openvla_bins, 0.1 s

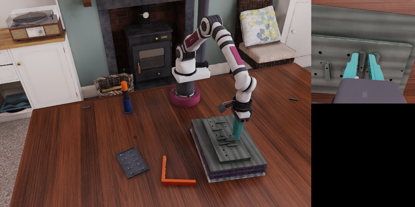R 328 127 1029, 5 81 58, 13 57 -81, 17. Camera 1604, -5 -81 -59

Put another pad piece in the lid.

128 127 127 128 128 128 55
